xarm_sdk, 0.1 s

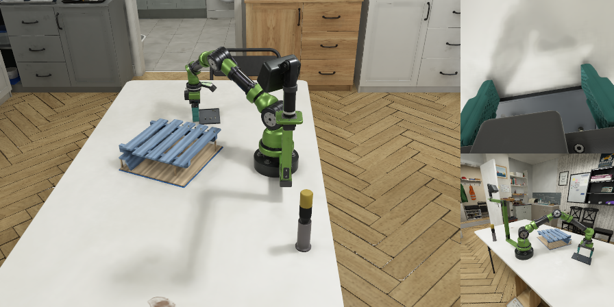R 367 -406 15, 1 0 -100, 14 -99 0, 92. Camera 27 1501 971, 8 -85 -52, -100 -8 -3
arm.set_servo_cartesian([366.5, -406.1, 14.9, 179.9, -0.7, 7.8])
arm.set_gripper_position(832)

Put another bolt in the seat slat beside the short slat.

arm.set_servo_cartesian([337.3, -421.2, 13.9, 180.0, -0.2, -3.2])
arm.set_gripper_position(833)
